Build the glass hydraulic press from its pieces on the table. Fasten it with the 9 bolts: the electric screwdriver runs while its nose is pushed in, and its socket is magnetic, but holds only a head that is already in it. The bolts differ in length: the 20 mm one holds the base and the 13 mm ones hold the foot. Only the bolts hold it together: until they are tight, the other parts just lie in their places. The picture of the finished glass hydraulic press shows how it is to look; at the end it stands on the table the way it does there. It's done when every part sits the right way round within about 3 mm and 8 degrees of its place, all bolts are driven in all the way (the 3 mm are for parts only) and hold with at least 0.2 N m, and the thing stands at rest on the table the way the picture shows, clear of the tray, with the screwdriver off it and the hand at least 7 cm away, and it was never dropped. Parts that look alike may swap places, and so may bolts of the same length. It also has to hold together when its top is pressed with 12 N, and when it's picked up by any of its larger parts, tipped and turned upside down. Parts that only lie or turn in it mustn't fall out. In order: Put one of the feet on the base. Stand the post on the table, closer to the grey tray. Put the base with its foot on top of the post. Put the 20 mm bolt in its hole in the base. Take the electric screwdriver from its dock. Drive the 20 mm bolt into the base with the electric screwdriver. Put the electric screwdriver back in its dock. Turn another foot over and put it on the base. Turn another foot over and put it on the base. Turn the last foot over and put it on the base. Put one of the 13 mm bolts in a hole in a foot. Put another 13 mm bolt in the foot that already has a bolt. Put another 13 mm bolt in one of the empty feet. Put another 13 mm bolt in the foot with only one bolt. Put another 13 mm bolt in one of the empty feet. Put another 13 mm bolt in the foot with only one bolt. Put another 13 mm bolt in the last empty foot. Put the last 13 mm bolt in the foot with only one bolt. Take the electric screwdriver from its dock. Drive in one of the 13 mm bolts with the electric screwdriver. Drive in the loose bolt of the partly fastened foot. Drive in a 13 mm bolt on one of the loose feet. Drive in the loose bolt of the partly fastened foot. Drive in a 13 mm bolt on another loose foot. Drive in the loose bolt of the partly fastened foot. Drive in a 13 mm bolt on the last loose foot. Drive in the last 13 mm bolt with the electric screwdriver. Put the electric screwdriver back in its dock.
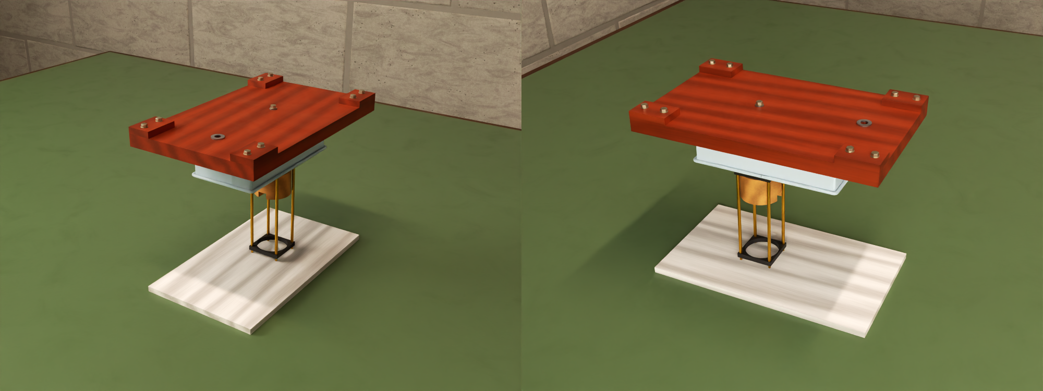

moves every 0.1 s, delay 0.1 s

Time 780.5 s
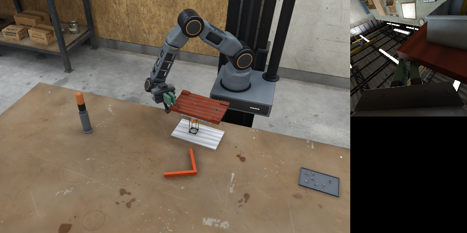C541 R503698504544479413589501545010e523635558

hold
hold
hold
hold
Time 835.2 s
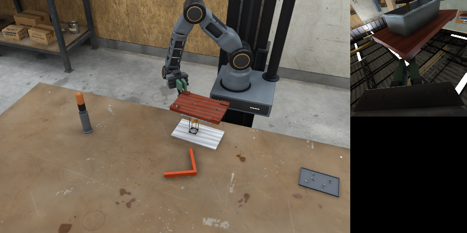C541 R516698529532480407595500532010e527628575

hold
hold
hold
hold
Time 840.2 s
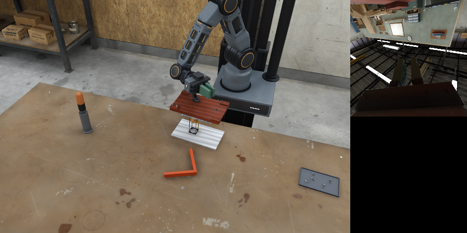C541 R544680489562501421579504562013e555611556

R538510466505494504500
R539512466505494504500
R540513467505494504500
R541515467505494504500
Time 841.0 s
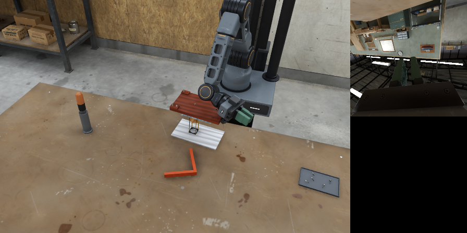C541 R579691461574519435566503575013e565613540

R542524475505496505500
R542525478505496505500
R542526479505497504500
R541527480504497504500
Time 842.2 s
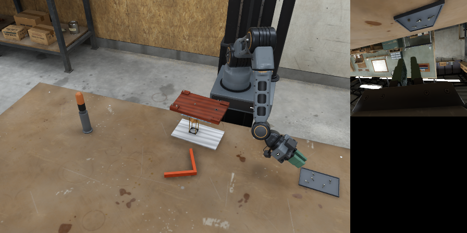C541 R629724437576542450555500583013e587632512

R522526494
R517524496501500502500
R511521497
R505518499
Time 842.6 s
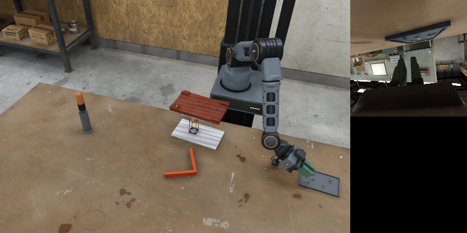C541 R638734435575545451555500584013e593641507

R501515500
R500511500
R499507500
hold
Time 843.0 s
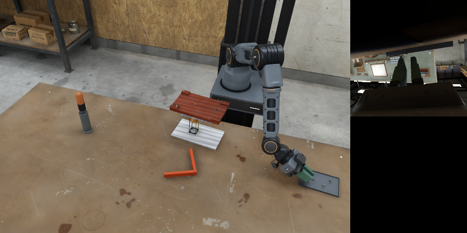C541 R638740434575545451555500584013e594646504

R499501500
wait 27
R500501500
R501503500
R501505501
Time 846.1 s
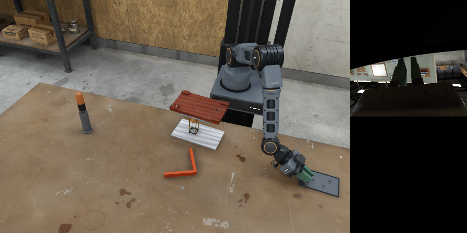C541 R638740434575545451555500584013e594646504

R500506501
R500505500
hold
hold
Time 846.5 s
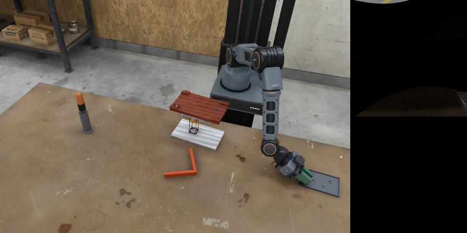C541 R638743435575545451555500584013e594648503

R500500500500500500487
hold
hold
hold
hold
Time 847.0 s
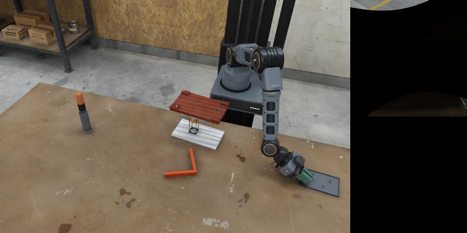C541 R638743434575545451555500584007e594648503

hold
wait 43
R500498500
R500495500
R500492500
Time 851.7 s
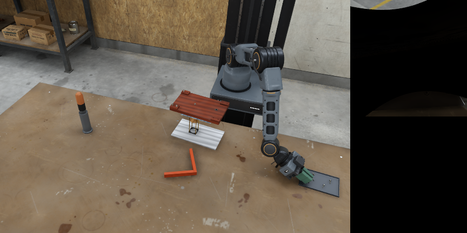C541 R638743434575545451555500584006e594648503

R499489500
R493486503501499501500
R486483507502498503500
R479480510503498504500
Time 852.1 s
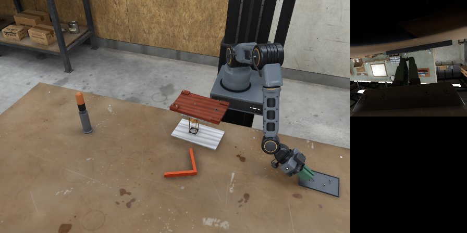C541 R637738435575546452554500584006e594644505

R474479513504497505500
R470478516504497506500
R467478518504497507500
R465478520504497507500
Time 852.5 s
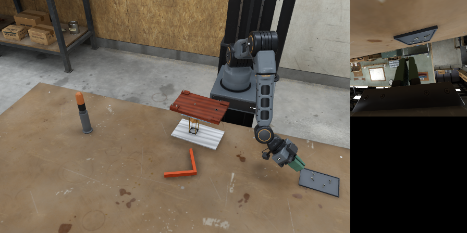C541 R627729440573553457551500586006e588634511

R464479521505497507500
R463478522505497508500
R462478524504497509500
R461479525504498509500
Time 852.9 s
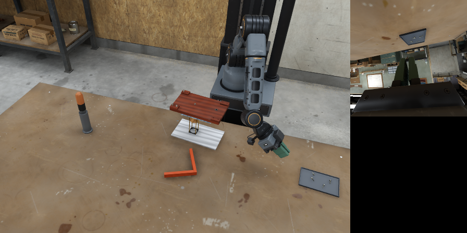C541 R612720449568563463548500588006e581623521

R460479526504498509500
R460480526505498510500
R461481527505498510500
R461481528505499510500
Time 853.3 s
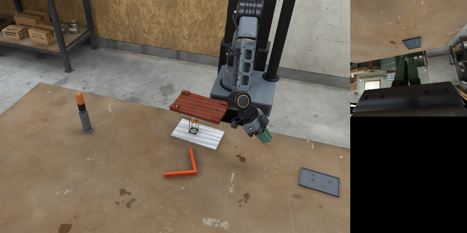C541 R595711460560574469545501589006e576614534

R461481529505499511500
R460482531506500512500
R461482532506500512500
R460483533506500512500
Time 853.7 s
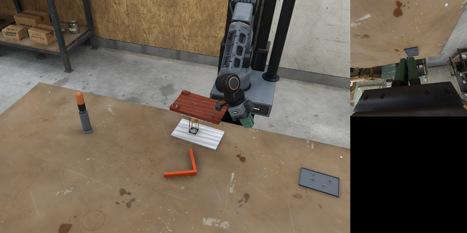C541 R578703473548584475545502590006e575608548

R460485534507501512500
R459487535507501513500
R459488535507501514500
R460490536508501514500
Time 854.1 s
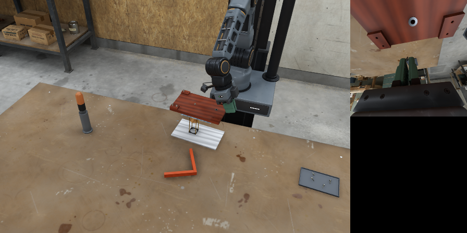C541 R561696487532593482545502589006e577604560

R461493536508502514500
R462495537508502514500
R463496537509502514500
R465498535509502514500
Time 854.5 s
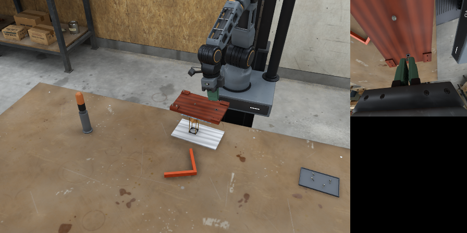C541 R545693503512599491547502588006e581603568

R467501533508502513500
R470502531507502512500
R473503528507502511500
R478505523506501510500
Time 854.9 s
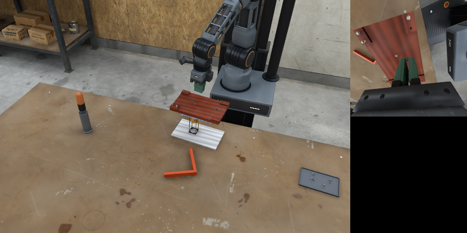C541 R531693517494600502550501587006e583603572

R484508518504501508500
R491511511
R497514504501500502500
R499512500
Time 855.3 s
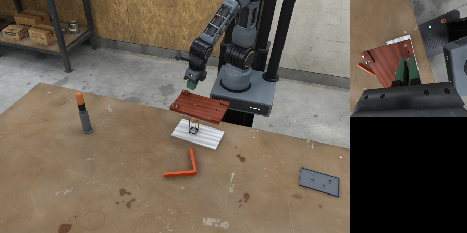C541 R524696525483598508551501586006e583603572

R500509500
hold
hold
hold
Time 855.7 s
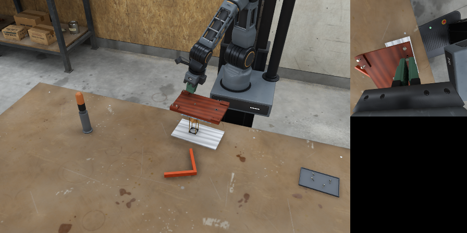C541 R524700525483598509551501586006e581603571

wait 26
R500501500
R500504500
R500506500
R500506500
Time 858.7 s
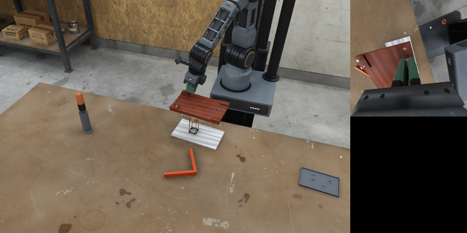C541 R524701525483598509551501586006e581603570

R500504500
R500502500
R500501500
hold
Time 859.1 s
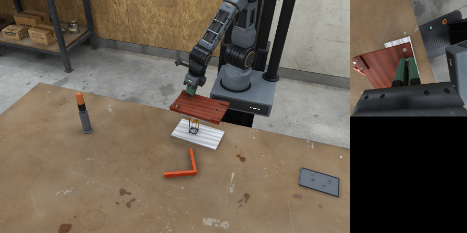C541 R524703525483598509551501586006e580603569

hold
hold
R500502500
R500503500500500500514
R500502500500500500504
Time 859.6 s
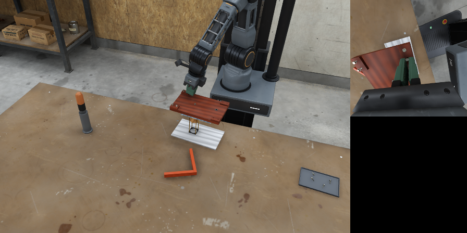C541 R524703525483598509551501586006e580603569

hold
hold
hold
hold
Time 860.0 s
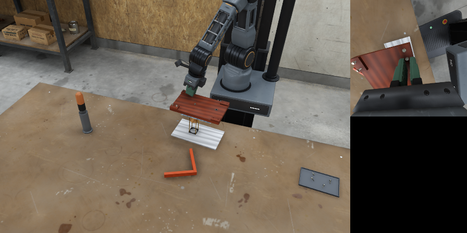C541 R524704525483598509551501586010e580603569

hold
hold
hold
hold
hold
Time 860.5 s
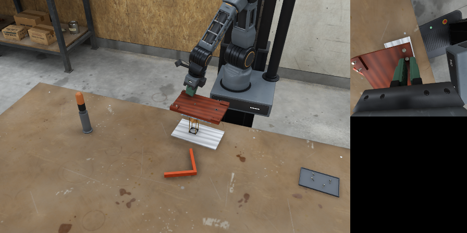C541 R524703525482598509551501586010e580603569

hold
hold
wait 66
R500498500
R500495500
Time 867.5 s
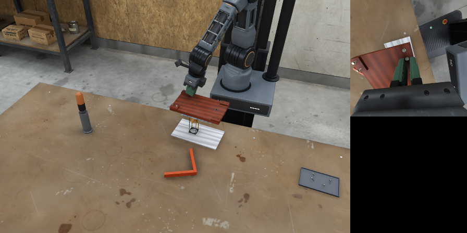C541 R524703525482598509551501586010e580603569

R500490500
R500488499
R500488493500497499500
R501489485501493499505
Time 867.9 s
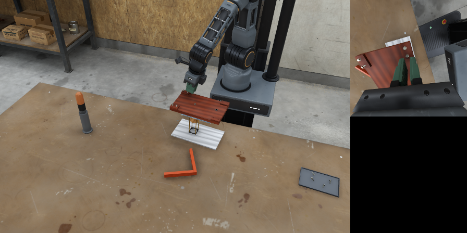C541 R524699525483598509550501586010e581603571

R502492478501490499500
R502495473501489498500
R503498469501487498500
R504500466501485498497
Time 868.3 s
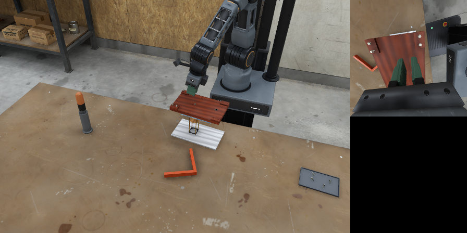C541 R525696515484598508537499593015e579603568

R506501465501484499500
R507502465500483499500
R509503464500482498500
R512502463501482498500
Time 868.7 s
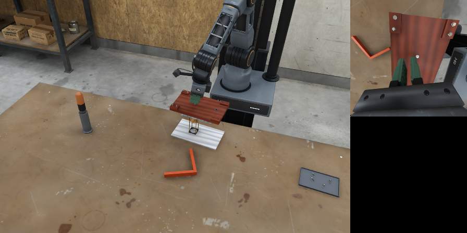C541 R527697500484599505513497599012e575605560

R514500464501482499500
R516498465501482499500
R518497467501482498500
R521498467501482498500
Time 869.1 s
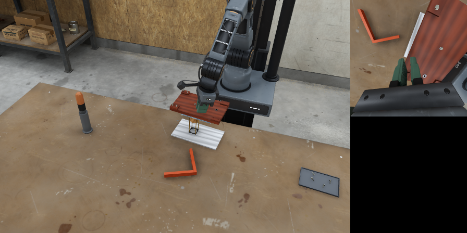C541 R534696484485599503487495599012e573607551

R523499470500481499500
R526501472501481499500
R528504474501482498500
R530507475501482498500
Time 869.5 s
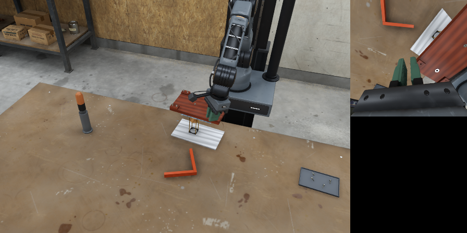C541 R544696472486599501460493591012e574609544

R533508476501481498500
R535509478501481498500
R536511480502481498500
R537512481502481498500
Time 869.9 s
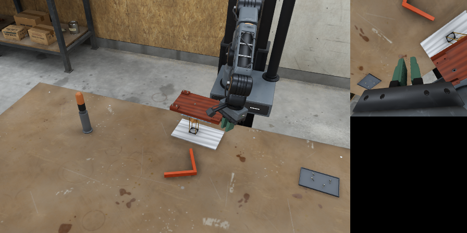C541 R558700462489599500436493577012e577612537

R538514483502482498500
R540515485502482498500
R540515486502482498500
R540516488502481498500
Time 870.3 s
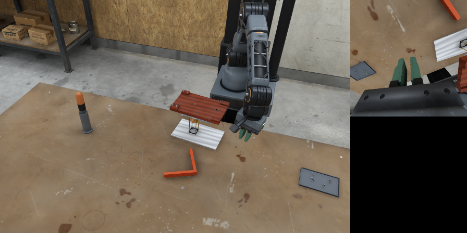C541 R575706455491600501418492556012e582616530

R541516489502481498500
R542516490502482498500
R542516491502482498500
R542517492501482498500
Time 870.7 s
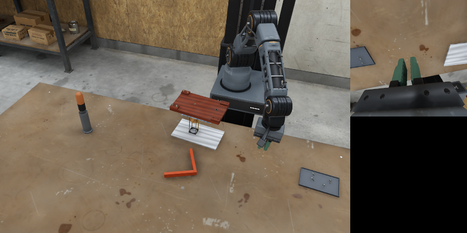C541 R593713450493600502405493531012e588621523

R541517493501482498500
R541517493502482498500
R540517494502482498500
R540518495501483498500
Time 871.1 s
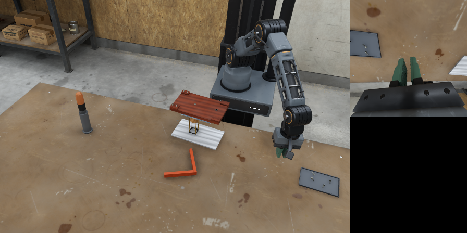C541 R610720447495600503400495505012e596627518

R538518495501483498500
R537518495501484499500
R534518496501484499500
R532518497501485498500
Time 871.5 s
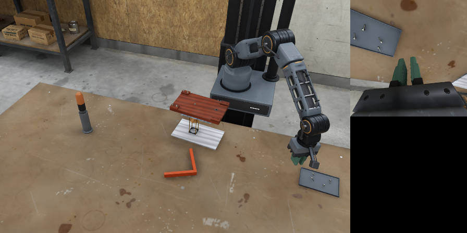C541 R627728445496600504402497480012e604635513

R529518497501486498500
R526518497501488498500
R521518497501490499500
R515518498500493499500
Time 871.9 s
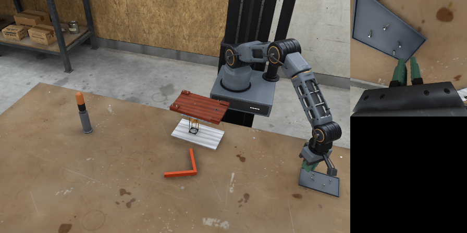C541 R639736443497600505408499461012e610644510

R508517499500496499500
R503514499
R500512500
R500509500
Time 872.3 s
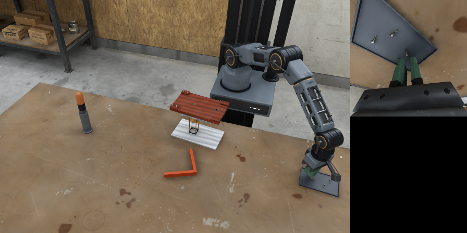C541 R642743443498600505410500456012e613650507

hold
R500501500
hold
R500500500
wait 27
R500502500
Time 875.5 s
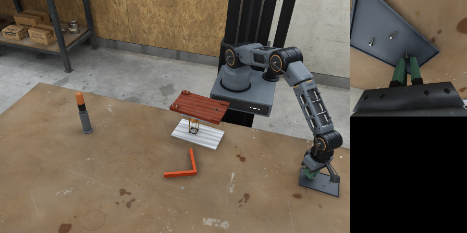C541 R642744443498600505410500456012e613651507

R500504500
R500506500
R500505500
R499503500
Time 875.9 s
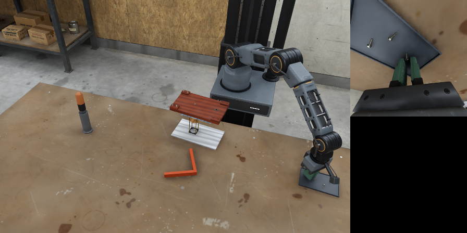C541 R642746443498600505410500456012e613652507

hold
R500501501500500500488
hold
hold
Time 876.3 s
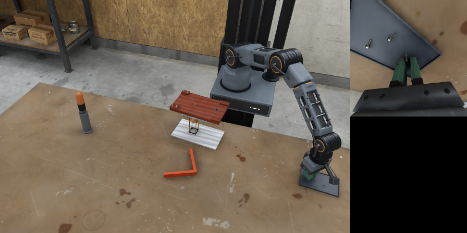C541 R642747443498600505410500456012e613653506

R500500500
hold
hold
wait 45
R500498500
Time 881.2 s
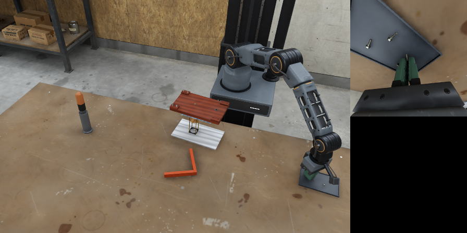C541 R642747443498600505410500456006e613653506

R500495500
R500491500
R498488501501499501500
R493486506503498502500
